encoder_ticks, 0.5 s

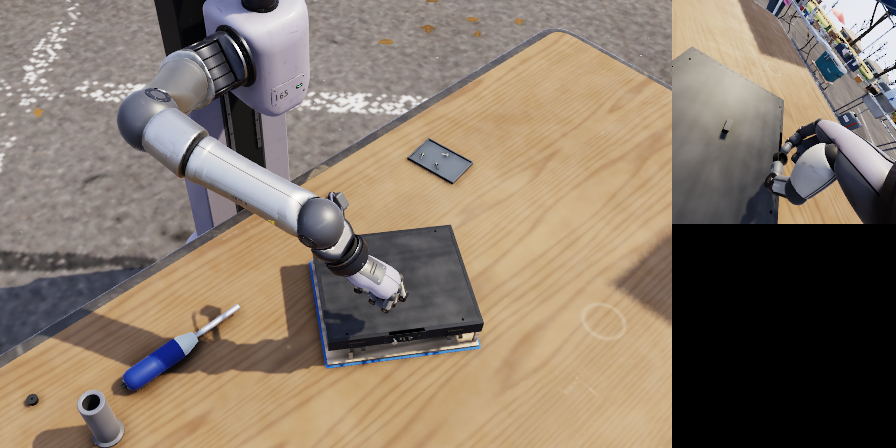R joints 129 47 42 83 -50 -44 -11, 584 -198 877, -9 5 -99, 87 48 -6, 6, tips 15 25 91, 15 51 91, 5 36 59, -8 34 53. Torso joints 623. Base. Camera 990 -664 1788, -47 44 -77, 67 75 1
3517,2578,2521,2995,1474,1546,1928,6,15,25,91,15,51,91,5,36,59,-8,34,53,623,0,0,2048

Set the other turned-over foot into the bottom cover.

3347,2315,2585,2668,1531,1541,2006,4,15,26,90,15,50,90,5,36,59,-8,34,53,623,0,0,2048
